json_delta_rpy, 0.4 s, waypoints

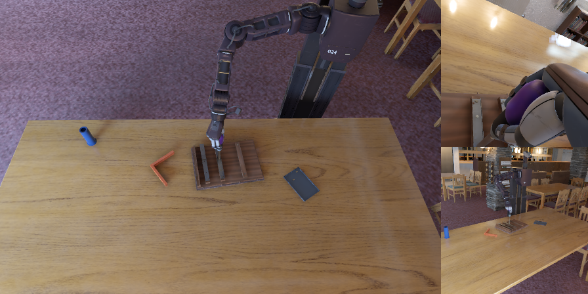R 538 -429 183, 4 19 -98, 97 -23 -1, 21, tips 13 22 104, 19 54 104, 6 58 104, -8 36 47, -18 35 43. Base. Camera 1162 -314 1180, -52 -9 -85, -21 98 2

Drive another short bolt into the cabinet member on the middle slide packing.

{"arm": {"position": {"x": -0.3, "y": 0.1, "z": 1.1}, "rotation": {"roll": 0.1, "pitch": 0.0, "yaw": 0.0}, "grip": 0.08, "thumb": {"thumb_x": 0.6, "thumb_y": 14.0, "thumb_z": -4.0}, "index": {"index_x": -0.2, "index_y": -3.9, "index_z": -1.2}, "middle": {"middle_x": -0.3, "middle_y": -9.9, "middle_z": -3.9}, "ring": {"ring_x": -0.1, "ring_y": -0.6, "ring_z": -0.3}, "little": {"little_x": 0.2, "little_y": 0.0, "little_z": 0.0}}, "base": {"forward": 0.0, "left": -0.1, "turn_left": 0.0}}
